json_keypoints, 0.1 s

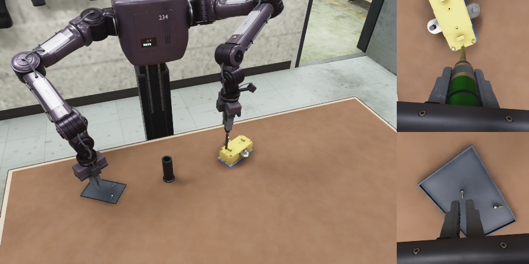R 484 -344 799, 6 4 -100, -47 88 0, 8. L 494 175 966, -1 -2 -100, 100 0 -1, 29. Base. Camera 1359 -214 1736, -72 23 -65, 31 95 -1
{"right": {"points": [477.2, -347.8, 918.9, 490.8, -355.8, 799.1, 477.9, -331.4, 799.2]}, "left": {"points": [494.7, 177.4, 1086.1, 518.6, 174.4, 966.0, 469.2, 174.7, 966.3]}, "base": [0.0, 0.0, 0.000]}

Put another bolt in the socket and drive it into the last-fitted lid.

{"right": {"points": [477.1, -347.9, 918.9, 491.0, -356.3, 799.2, 477.5, -330.8, 799.3]}, "left": {"points": [495.1, 178.1, 1083.1, 504.4, 175.0, 963.0, 484.4, 175.1, 963.2]}, "base": [0.0, 0.1, 0.000]}
